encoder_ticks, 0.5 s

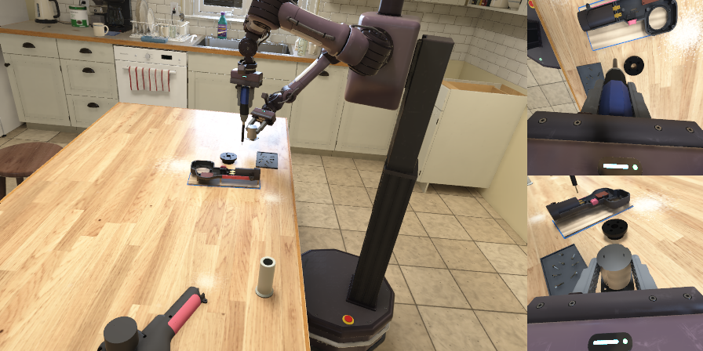R joints 65 43 -120 63 14 48 -117, 543 -146 94, 15 90 -42, 99 -17 0, 45. L joints 110 21 -113 94 -72 17 76, 499 75 288, 0 0 -100, 100 8 0, 32. Torso joints 816. Base. Camera -22 1320 725, 28 -83 -48, -93 -36 9
2782,2532,686,2767,2208,2594,711,45,3297,2285,757,3114,1224,2244,2915,32,816,0,0,2048

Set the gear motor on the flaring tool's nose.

2798,2458,702,2792,2176,2506,730,35,3318,2390,736,3154,1213,2235,2843,0,816,0,0,2048
